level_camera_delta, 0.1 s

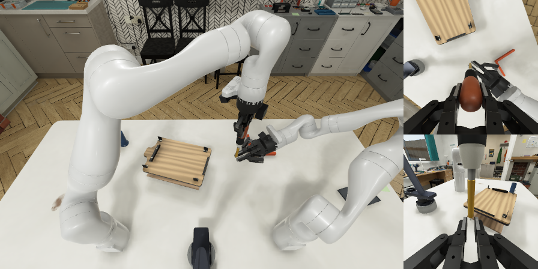R 167 658 422, -92 23 -32, -33 0 94, 13. L 143 473 414, 3 100 -1, 57 -1 82, 34. Camera 1581, 0 77 63, 100 0 0

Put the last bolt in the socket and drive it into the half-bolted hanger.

R503500501500500500500 L500496500500500500466
